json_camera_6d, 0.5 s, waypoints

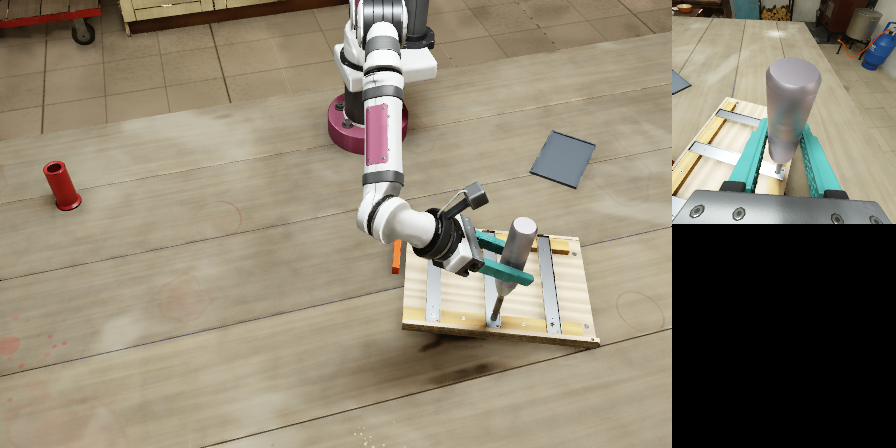R 267 61 952, 85 29 44, 9 74 -67, 36. Camera 1668, 0 -67 -74
{"arm": {"position": [0.267, 0.061, 0.952], "rotation": [0.523, -0.606, -0.599, 0.093, 0.740, -0.666], "gripper": 0.036}}

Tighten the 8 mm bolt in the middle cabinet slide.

{"arm": {"position": [0.267, 0.060, 0.951], "rotation": [0.523, -0.606, -0.600, 0.093, 0.740, -0.666], "gripper": 0.000}}
